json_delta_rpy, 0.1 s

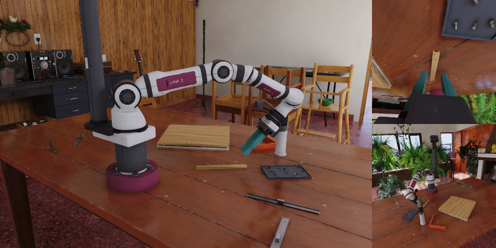R 319 -244 66, -43 49 -76, -75 -66 1, 28. Camera -596 -710 457, 75 60 -28, 63 -78 -1

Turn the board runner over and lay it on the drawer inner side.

{"arm": {"position": {"x": 0.0, "y": -0.4, "z": -0.7}}}
